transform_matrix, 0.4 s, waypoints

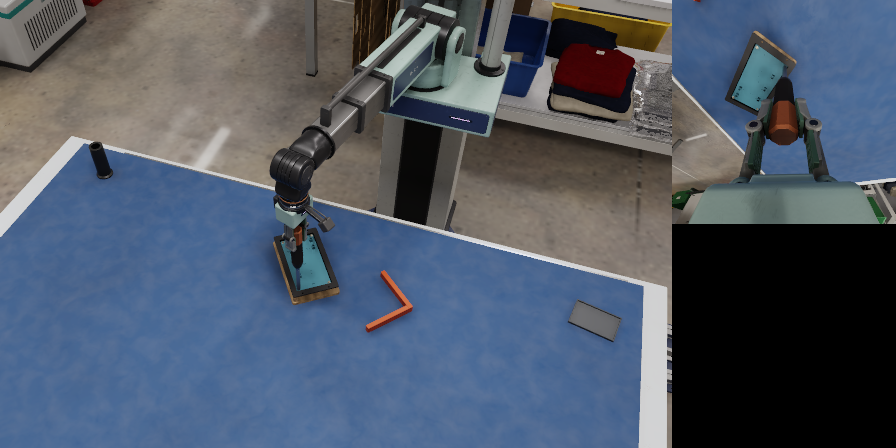R 687 -135 225, -2 0 -100, 95 -30 -2, 27. Base. Camera 1595 255 1390, -63 -21 -75, -32 95 1
matrix: 0.299 0.954 -0.022 0.687 0.954 -0.299 -0.001 -0.135 -0.008 -0.020 -1.000 0.225; gripper: 0.027
base: 0.000 0.000 0.000

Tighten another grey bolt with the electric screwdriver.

matrix: 0.299 0.954 -0.021 0.687 0.954 -0.299 -0.003 -0.136 -0.009 -0.019 -1.000 0.221; gripper: 0.000
